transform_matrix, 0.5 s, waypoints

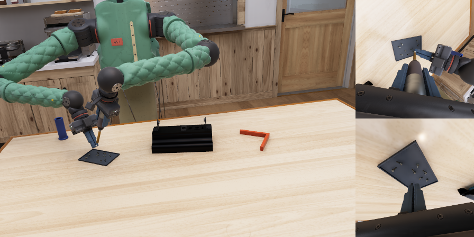R 750 -153 59, 40 33 -86, -64 77 0, 2. L 828 -88 198, -41 -34 -85, -65 -54 53, 31. Base. Camera 1909 113 635, -92 8 -39, 12 99 -8
right matrix: -0.660 -0.638 0.398 0.750 -0.544 0.770 0.332 -0.153 -0.518 0.002 -0.855 0.059; gripper: 0.002
left matrix: 0.636 -0.654 -0.410 0.828 -0.771 -0.541 -0.335 -0.088 -0.002 0.529 -0.849 0.198; gripper: 0.031
base: 0.000 0.000 0.000

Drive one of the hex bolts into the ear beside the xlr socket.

right matrix: -0.660 -0.638 0.398 0.749 -0.544 0.770 0.332 -0.153 -0.518 0.002 -0.855 0.059; gripper: 0.000
left matrix: 0.492 -0.769 -0.408 0.824 -0.864 -0.374 -0.338 -0.093 0.108 0.519 -0.848 0.188; gripper: 0.021
base: 0.000 -0.001 0.000
